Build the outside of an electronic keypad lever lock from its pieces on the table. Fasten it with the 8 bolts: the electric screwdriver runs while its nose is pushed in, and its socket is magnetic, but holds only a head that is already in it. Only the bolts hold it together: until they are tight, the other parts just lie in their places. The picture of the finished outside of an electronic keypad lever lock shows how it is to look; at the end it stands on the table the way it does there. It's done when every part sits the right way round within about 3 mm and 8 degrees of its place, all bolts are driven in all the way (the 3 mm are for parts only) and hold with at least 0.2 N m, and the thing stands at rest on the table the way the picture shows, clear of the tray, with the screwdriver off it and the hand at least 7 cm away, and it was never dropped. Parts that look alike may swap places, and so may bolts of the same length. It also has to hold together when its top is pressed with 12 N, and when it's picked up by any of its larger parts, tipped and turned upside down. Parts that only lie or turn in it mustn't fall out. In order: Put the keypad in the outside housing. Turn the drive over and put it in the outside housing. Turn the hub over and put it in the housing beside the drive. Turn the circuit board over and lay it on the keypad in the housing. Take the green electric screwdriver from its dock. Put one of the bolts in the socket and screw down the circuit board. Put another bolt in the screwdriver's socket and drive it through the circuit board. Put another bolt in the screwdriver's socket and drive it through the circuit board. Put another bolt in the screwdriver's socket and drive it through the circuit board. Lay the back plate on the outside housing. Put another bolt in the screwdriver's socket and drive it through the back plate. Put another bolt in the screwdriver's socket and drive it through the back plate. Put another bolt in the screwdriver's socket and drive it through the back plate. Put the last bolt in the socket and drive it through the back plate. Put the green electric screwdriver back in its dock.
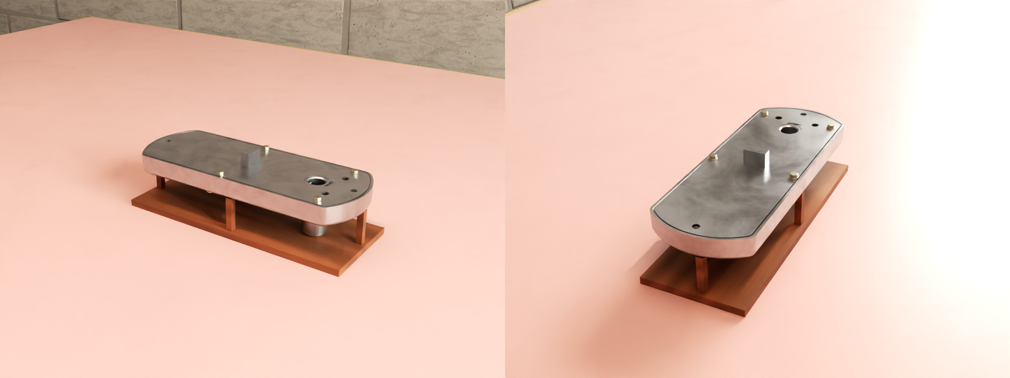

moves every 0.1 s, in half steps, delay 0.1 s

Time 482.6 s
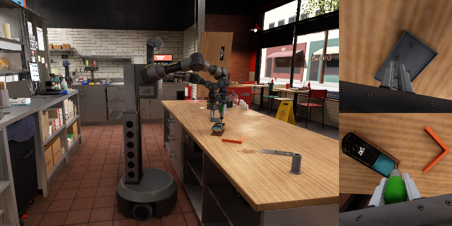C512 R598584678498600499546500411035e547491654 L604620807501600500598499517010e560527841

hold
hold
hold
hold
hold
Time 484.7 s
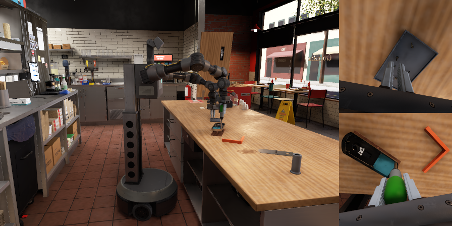C512 R598584677498600499546500411035e547491654 L604620807501600500598499517010e560527841

hold
hold
hold
hold
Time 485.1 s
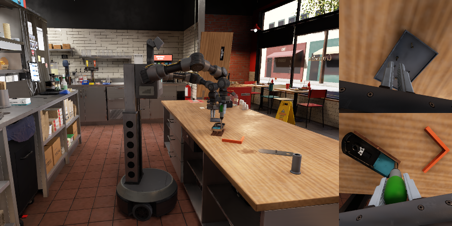C512 R598584678498600499546500411035e547491654 L604620807501600500598499517010e560527841

hold
hold
hold
hold
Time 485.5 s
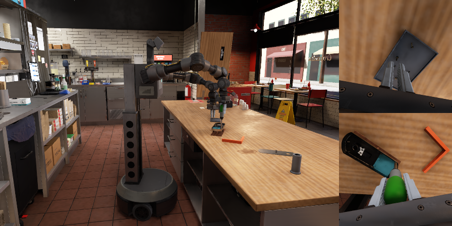C512 R598584678498600499546500411035e547491653 L604620807501600500598499517010e560527841

hold
hold
hold
hold
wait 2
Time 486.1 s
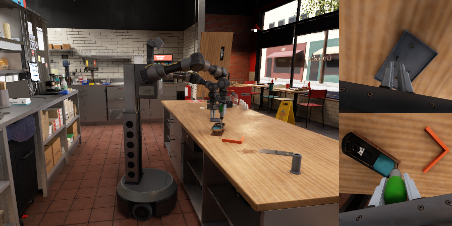C512 R598584678498600499546500411035e547491654 L604620807501600500598499517010e560527841

hold
hold
hold
hold
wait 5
